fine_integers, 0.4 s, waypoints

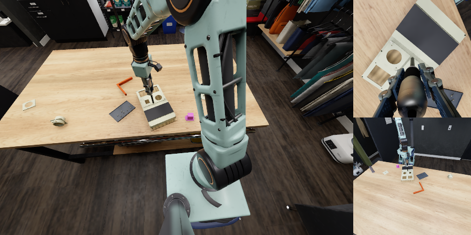R 467 235 933, -1 0 -100, -97 26 1, 31. Base. Camera -14 129 1428, 50 -5 -87, -9 -100 0
46732,23485,93338,19014,-24862,-82,3056,0,0,0

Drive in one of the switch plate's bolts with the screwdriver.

46618,23622,93238,19052,-24893,86,1919,2,10,0
